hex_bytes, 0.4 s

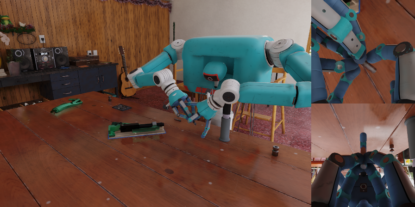R 139 327 843, 52 70 -49, 85 -50 17, 4, tips 0 -8 122, 9 0 123, 0 9 123, -8 0 123. L 146 342 836, -52 70 49, 69 1 72, 16, tips 0 14 111, 80 0 120, 0 -15 110, -77 0 121. Base. Camera 1216, -1 30 95, 100 2 0

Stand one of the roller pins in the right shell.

800800800800800800FFF8008008008008008008008008007F08008137698096ED800800800D648008008008668007AF80080E80D7788007A2800800800
